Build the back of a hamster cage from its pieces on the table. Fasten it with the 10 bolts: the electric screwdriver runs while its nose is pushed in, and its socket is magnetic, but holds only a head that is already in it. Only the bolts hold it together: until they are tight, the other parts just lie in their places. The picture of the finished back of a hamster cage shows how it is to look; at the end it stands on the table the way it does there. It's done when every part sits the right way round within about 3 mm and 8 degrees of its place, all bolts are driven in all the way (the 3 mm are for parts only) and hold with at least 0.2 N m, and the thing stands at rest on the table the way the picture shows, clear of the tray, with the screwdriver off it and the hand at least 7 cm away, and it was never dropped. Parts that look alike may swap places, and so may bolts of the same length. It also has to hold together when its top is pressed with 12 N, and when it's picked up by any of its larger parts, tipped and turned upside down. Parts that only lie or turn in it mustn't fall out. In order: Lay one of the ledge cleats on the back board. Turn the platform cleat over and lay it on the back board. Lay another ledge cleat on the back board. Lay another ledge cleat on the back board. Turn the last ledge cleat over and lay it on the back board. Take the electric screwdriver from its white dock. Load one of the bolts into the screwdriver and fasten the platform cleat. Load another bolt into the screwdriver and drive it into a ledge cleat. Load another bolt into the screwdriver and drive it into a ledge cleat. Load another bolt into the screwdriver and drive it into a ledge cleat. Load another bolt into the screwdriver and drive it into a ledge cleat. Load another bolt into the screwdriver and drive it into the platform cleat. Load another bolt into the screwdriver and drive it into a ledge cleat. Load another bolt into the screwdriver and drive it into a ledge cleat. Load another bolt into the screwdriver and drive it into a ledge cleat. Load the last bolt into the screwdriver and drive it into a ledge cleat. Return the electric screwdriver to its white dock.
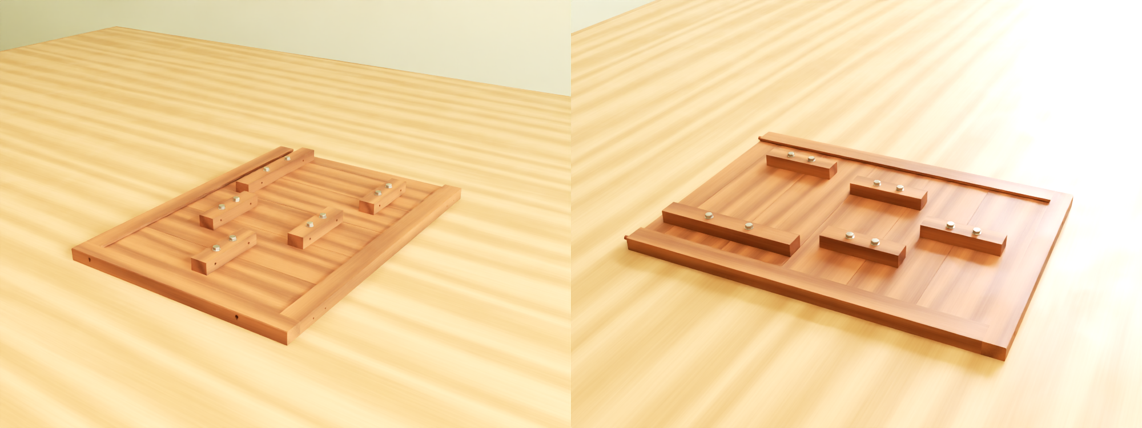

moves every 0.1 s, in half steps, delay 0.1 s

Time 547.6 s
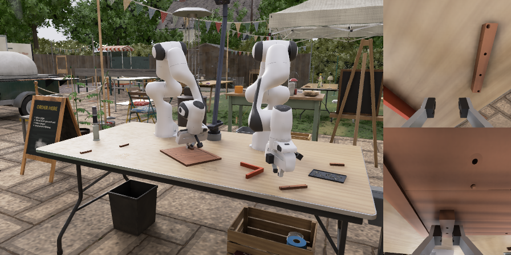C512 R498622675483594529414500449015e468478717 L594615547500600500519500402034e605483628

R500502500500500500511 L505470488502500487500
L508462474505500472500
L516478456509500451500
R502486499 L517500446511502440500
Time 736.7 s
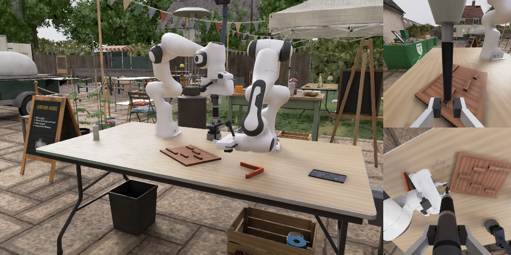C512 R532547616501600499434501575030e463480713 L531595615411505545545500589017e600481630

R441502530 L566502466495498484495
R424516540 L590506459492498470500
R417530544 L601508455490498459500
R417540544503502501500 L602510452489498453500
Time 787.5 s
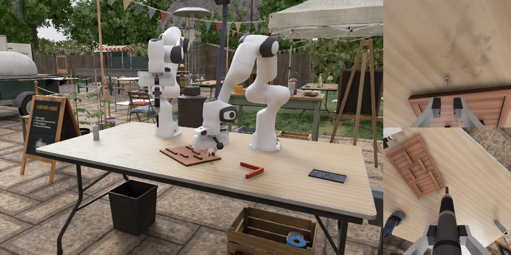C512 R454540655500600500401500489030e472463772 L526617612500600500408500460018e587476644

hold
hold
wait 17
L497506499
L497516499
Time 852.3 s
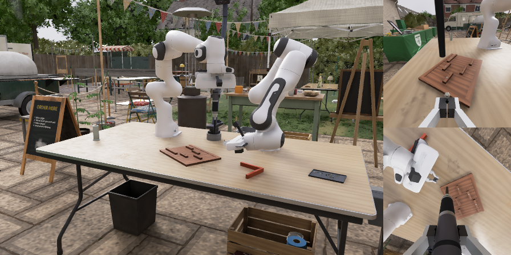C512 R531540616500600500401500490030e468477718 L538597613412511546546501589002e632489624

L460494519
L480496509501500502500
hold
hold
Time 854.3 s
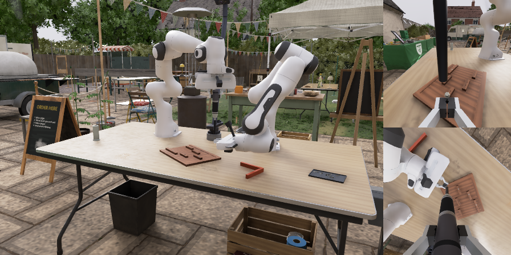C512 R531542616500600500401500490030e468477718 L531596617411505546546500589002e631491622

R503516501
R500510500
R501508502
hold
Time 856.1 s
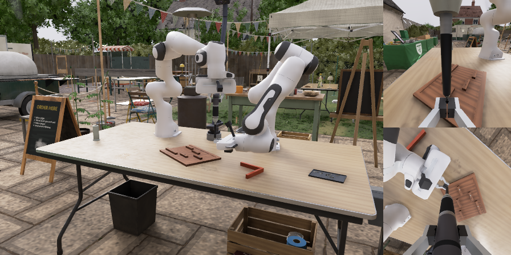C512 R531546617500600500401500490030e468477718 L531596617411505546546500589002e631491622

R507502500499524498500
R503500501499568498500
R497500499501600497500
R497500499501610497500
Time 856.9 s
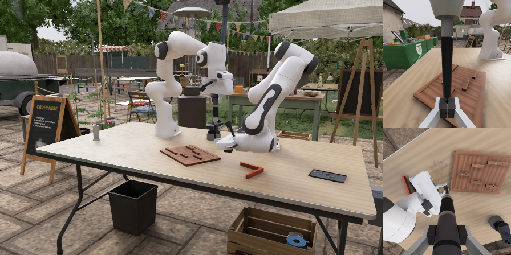C512 R532546617500600499448501585030e471477719 L531596617411505546546500589001e631491622

R500498500500410500500
R500500500499392498500
R500500500499392498500
R500500500500392500500
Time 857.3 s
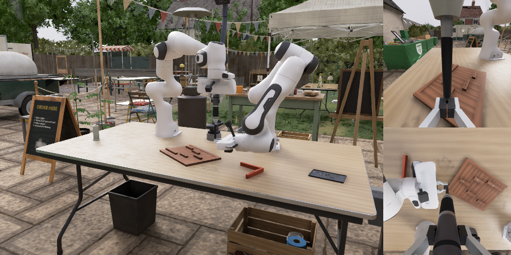C512 R532546617500600499404501529030e469477718 L531596617411505546546500589001e631491622

R503500501500416500500
R500498500500458500500
R500498500
hold
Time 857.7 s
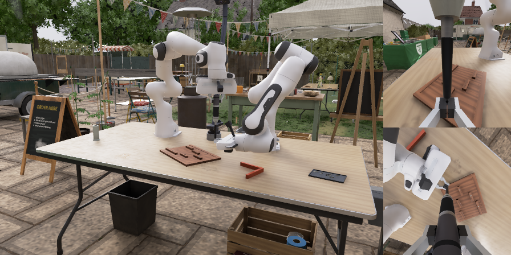C512 R532546617500600499401500490030e469478718 L531596617411505546546500589001e631491622

hold
hold
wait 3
R500498500501498497500
hold
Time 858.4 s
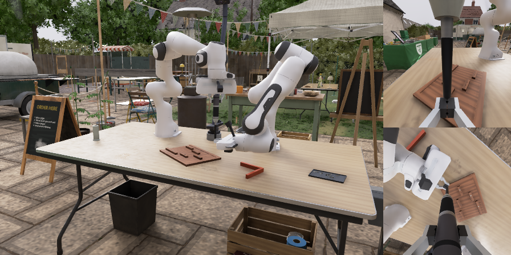C512 R532546617500600499400500490030e469478718 L531596617411505546546500589001e631491622

hold
hold
hold
hold
hold
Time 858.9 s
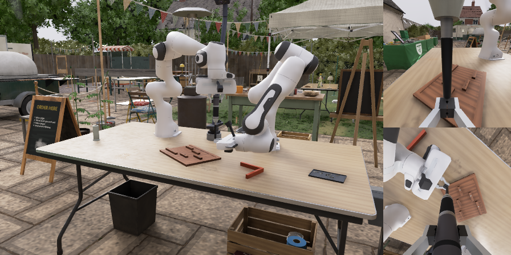C512 R532546617500600499401500490030e468478718 L531596617411505546546500589001e631491622

hold
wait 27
R503500501
L498500501500500500515
hold
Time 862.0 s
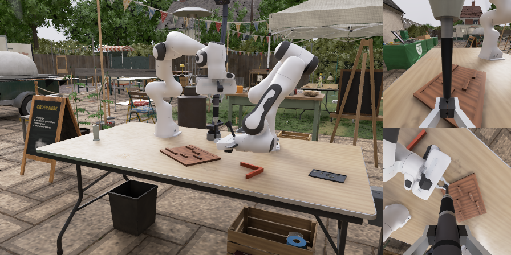C512 R532546617500600499401500490030e469478718 L531596617411505546546500589001e631491622

R500500500
hold
R496498500 L505500497499500498500
R481496511 L527500487500500496500
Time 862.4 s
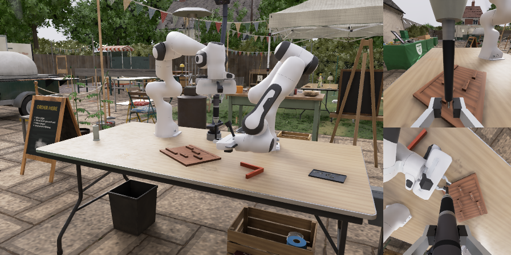C512 R532547617501600500401501490030e468478718 L531596617411505546546500589016e631491622

R461498525 L552500474500500493496
R448506546 L577504465501498481500
R448520565 L592508463499498470500
R452532577 L600508461499498463500
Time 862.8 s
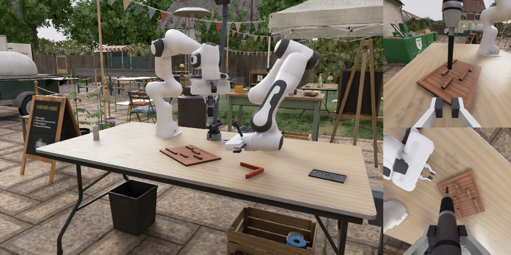C512 R524548624502600499401502490030e465473724 L543596611412513545545496589012e632486626

R456540579 L602508461500496461500e492454553
R458544580 L605506462500494461500
R464544577 L605508462497494460500
R467546563 L605508462497494460500
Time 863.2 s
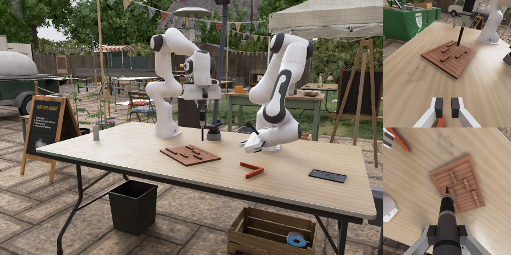C512 R514558642502600499401502490030e463464743 L568598602418540541537482591012e629475640

R474544547 L605508462497492460500
R482534529 L607510461497490460500
R490524515 L607512461497490460500
L607514461496490461500
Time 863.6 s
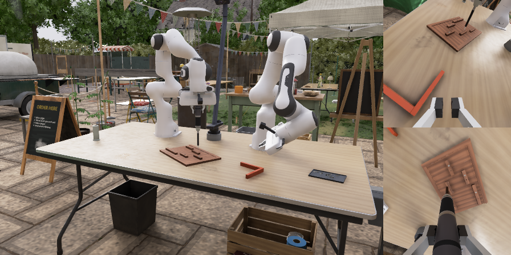C512 R510566649501600499401501490030e463463746 L588600596428560536526475593012e627471645

L606514459496488461500
R502498499 L606514459494488462500
L604514460494486462500
L604514460492486463500e514502504
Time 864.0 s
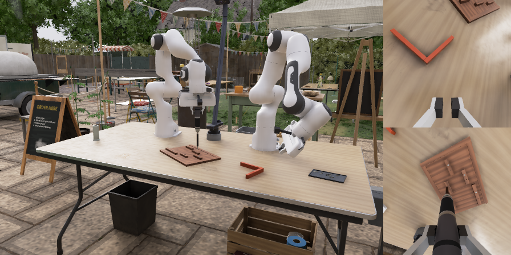C512 R509567649501600500401501490030e463463746 L610602588444578528510473596012e628470648

L605516462492486463500
L607518461492484463500
L605520462490482462500
L607520461488482463500
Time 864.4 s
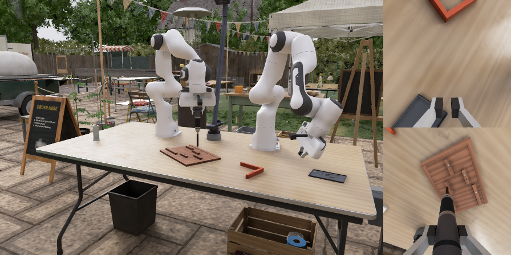C512 R509567649501600500401501490030e463463746 L633606580464591519492477597012e631471648

L608520458487484466500
L608518458487482466500
L602518461487482466500
L593520465486484469500e520522475
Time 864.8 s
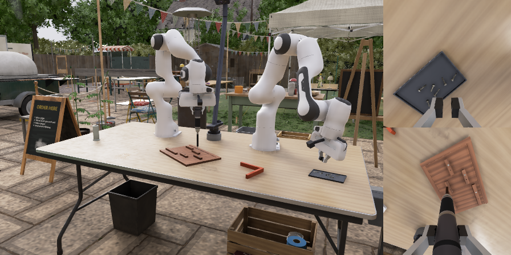C512 R509567649501600500401501490030e463463746 L658610571488599506473491596012e635475642

L578528471488488475500
L547532482491492484500
L517532490
L502520496498500497500
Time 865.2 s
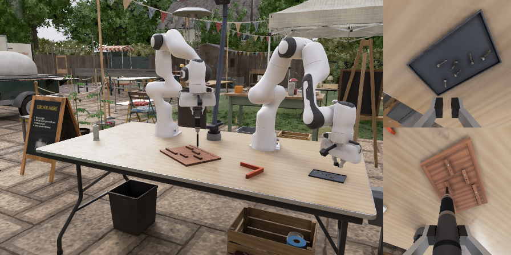C512 R509567649501600500401501490030e463463746 L669615567499600500466499594012e638478638

R500498500
hold
hold
hold
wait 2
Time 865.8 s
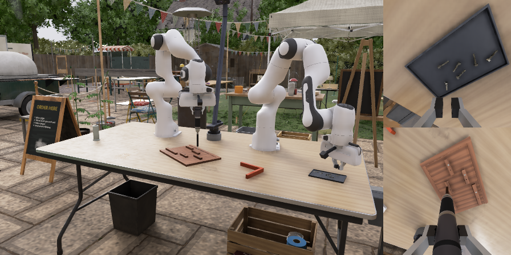C512 R509567649501600500401501490030e463463746 L669616567500600500466500594012e639480637

hold
hold
hold
hold
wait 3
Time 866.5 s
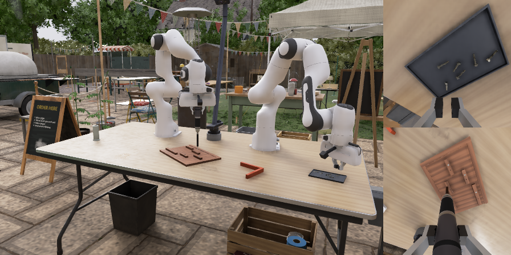C512 R509567649501600500401501490030e463463746 L669616567500600500466500594012e639480637

hold
hold
hold
hold
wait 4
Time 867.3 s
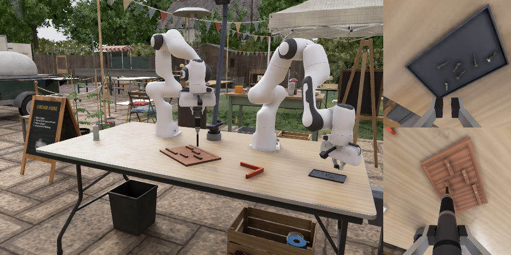C512 R509567649501600500401501490030e463463746 L669616567500600500466500594012e639480637

hold
hold
hold
hold
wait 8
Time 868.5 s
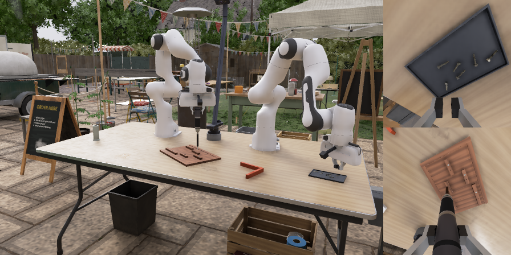C512 R509567649501600500401501490030e463463746 L669616567500600500466500594012e639480637

hold
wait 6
R498500501
R495504503
R493508504
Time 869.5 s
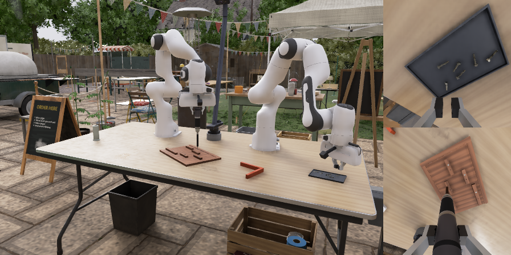C512 R509567649501600500401501490030e463463746 L669616567500600500466500594012e639480637

R495510503
R498508501
R500506500
R500506500
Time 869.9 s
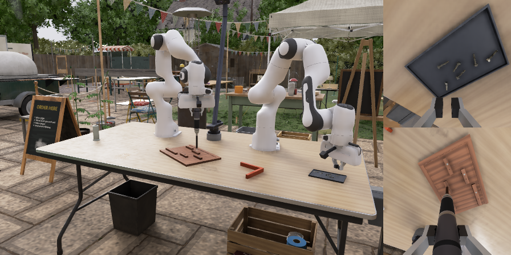C512 R508569650501600500401501490030e463464746 L669616567500600500466500594012e639480637

R500504500
R500504500
R499502498
hold
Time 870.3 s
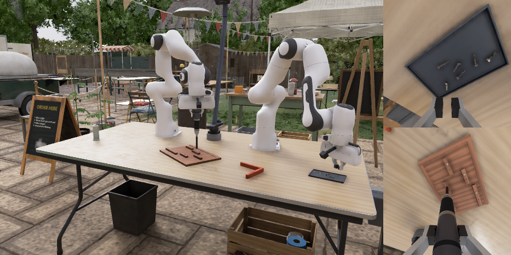C512 R508570650501600500401501490030e463464745 L669616567500600500466500594012e639480637

R500502500
hold
hold
hold
hold
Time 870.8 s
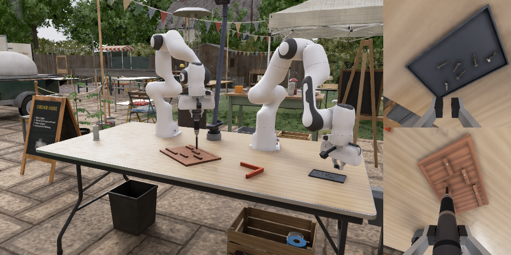C512 R508571650501600500401501490030e463464745 L669616567500600500466500594012e639480637

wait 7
R500500500
R500512500
R500524500
R498526501
R498516501
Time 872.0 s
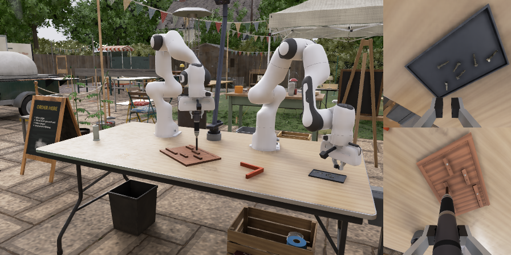C512 R508574650501600500401501490030e463464743 L669616567500600500466500594012e639480637

R498514501
hold
R499512503
hold
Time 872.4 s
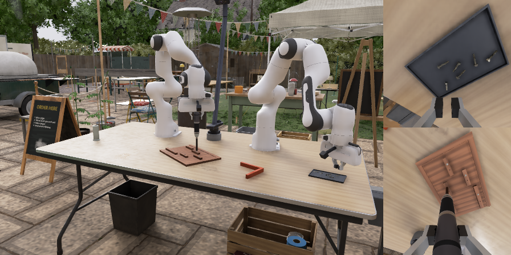C512 R508574649501600500401501490030e463464742 L669616567500600500466500594012e639480637

L500502500500500500488
R499512503 L500508500
L500516500
L499524498
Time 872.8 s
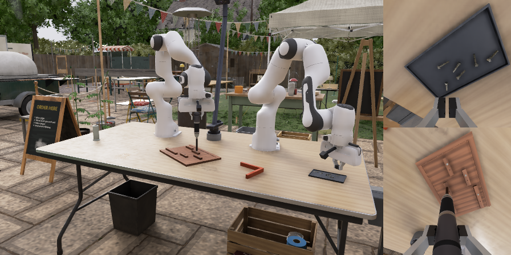C512 R508574650501600500401501490030e463464742 L669617567500600500466500594000e639481636

L501526497
R498508501 L500520500
L500514500
L500510500
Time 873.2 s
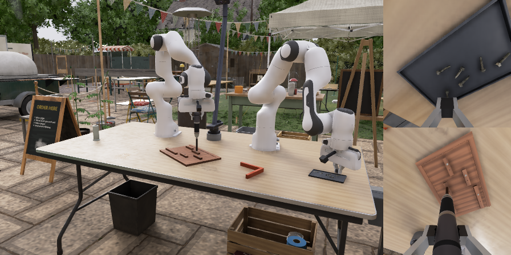C512 R508574650501600500401501490030e463464742 L670622566500600500466500594000e640483633

R499510503 L500508500
L500506500
L498506501
L501506502
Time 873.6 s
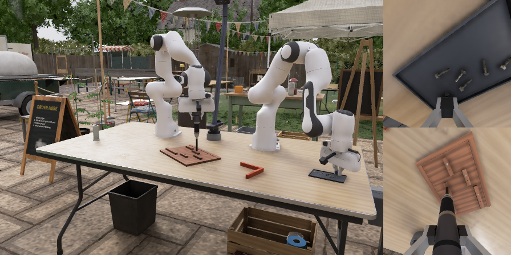C512 R508575650501600500401501490030e463464742 L669623566500600500466500594000e640484632

L499508503
L497508499
L494508497
L491508496
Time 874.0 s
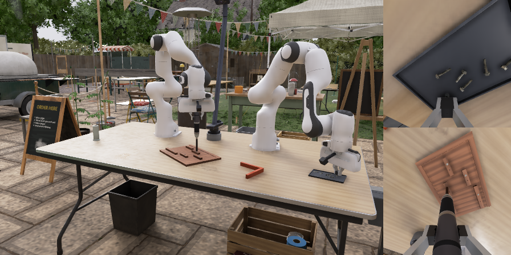C512 R508575650501600500401501490030e463464742 L669623566500600499466501594000e640484632

L488508495
R498510501 L488508495
L487508494
L493506495
